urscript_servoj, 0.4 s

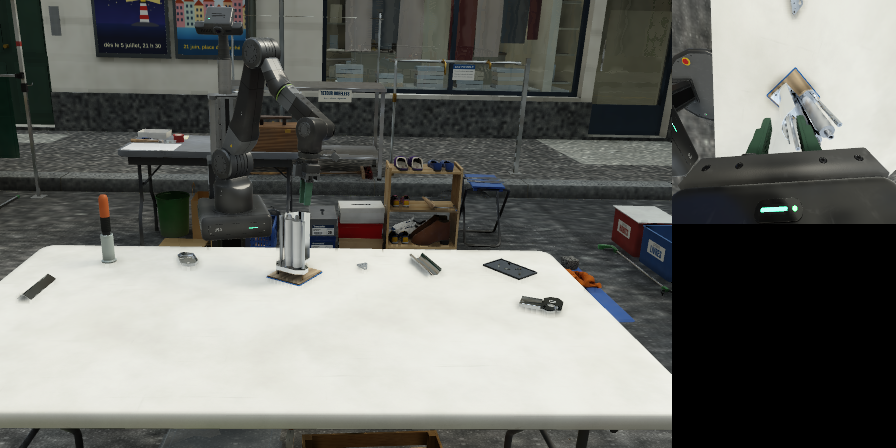R joints -35 29 91 -9 59 -57, 495 183 989, 9 -10 -99, 99 11 8, 35. Torso joints 445. Base. Camera 2321 -213 1518, -92 25 -31, 26 97 2
servoj([-0.6035, 0.5065, 1.5911, -0.1643, 1.0242, -0.9886])
rq_move(173)
set_torso([0.445])
set_base([0.000, 0.000, 0.0000])

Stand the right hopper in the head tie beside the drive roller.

servoj([-0.8001, 0.5460, 1.6432, -0.4167, 0.9318, -0.8572])
rq_move(110)
set_base([0.000, 0.000, 0.0001])
